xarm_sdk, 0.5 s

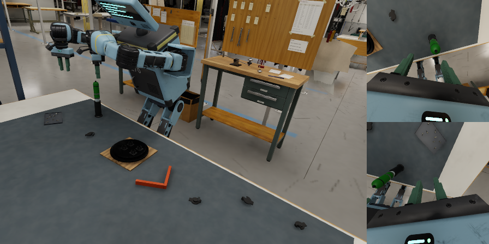R 448 -289 1043, 0 0 -100, 51 -86 0, 29. L 355 -101 1041, -1 1 -100, -51 -86 0, 70. Base. Camera 1107 1060 1466, -73 -50 -47, -61 79 10
right.set_servo_cartesian([447.8, -289.2, 1043.1, -180.0, -0.1, 30.4])
right.set_gripper_position(223)
left.set_servo_cartesian([355.5, -100.8, 1041.1, -179.8, 0.5, -30.5])
left.set_gripper_position(539)
base.move(0.0, 0.0, 0.0)

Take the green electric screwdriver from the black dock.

right.set_servo_cartesian([447.7, -288.9, 1043.4, -180.0, -0.1, 30.4])
left.set_servo_cartesian([350.2, -118.2, 1033.3, -180.2, 0.3, -30.6])
